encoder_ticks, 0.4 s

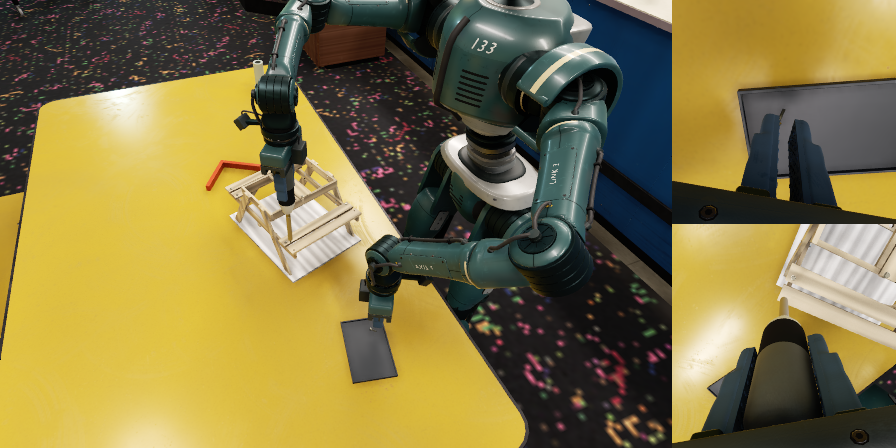R joints 100 5 -104 71 103 -81 100, 505 22 294, 0 0 -100, -58 -81 0, 36. L joints 76 49 -118 105 68 -56 -144, 380 237 54, 0 0 -100, 49 87 0, 9. Torso joints 479. Base. Camera 667 712 885, -26 -66 -70, -93 37 0
3185,2105,868,2861,3223,1123,3182,36,2917,2604,703,3243,2823,1407,407,9,479,0,0,2048

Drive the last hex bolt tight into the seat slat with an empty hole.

3185,2106,868,2864,3223,1123,3185,0,2913,2603,703,3240,2823,1409,408,10,479,0,0,2048
